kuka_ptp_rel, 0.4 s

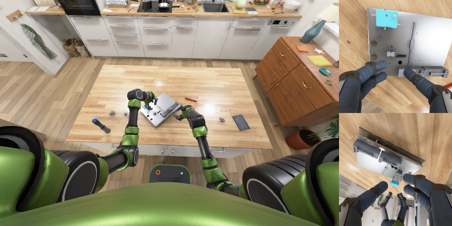R joints -16 -11 116 0 -40 -139, 521 -38 214, 35 53 -77, -93 26 -25, 27, tips 0 -22 146, 12 22 147, -12 21 147. L joints 1 11 96 34 -72 134, 599 156 182, 9 -10 -99, 71 -69 14, 29, tips 0 23 146, 12 -23 147, -12 -23 147. Torso joints 711. Base. Camera 100 3 940, 50 2 -87, 4 -100 0

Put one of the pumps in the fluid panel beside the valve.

R: PTP_REL {A1 -0.01, A2 0.03, A3 -0.26, A4 -0.02, A5 0.24, A6 0.02}
R: GRIP(26.5)
L: PTP_REL {A1 0.02, A2 -0.06, A3 -0.27, A4 0.07, A5 0.27, A6 -0.21}
SET_torso({t1 -39.9})
